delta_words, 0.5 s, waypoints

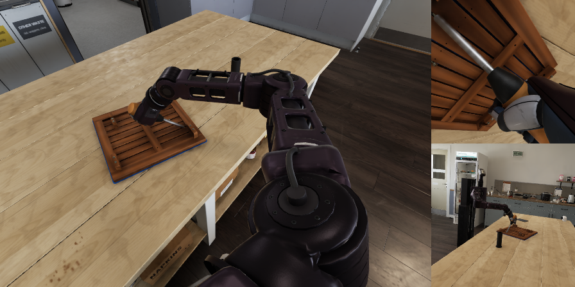R -237 438 501, -66 36 66, -23 74 -63, 0, tips 31 51 88, 16 29 67, 5 25 65, -7 22 62, -18 23 63. Base. Head -51 50. Camera 1300, 0 77 64, 100 0 0

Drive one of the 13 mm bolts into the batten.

R left 6 up 2 near 4 tipaway 0t498510494i501507476m500514482r499514482l499512473 B500500500
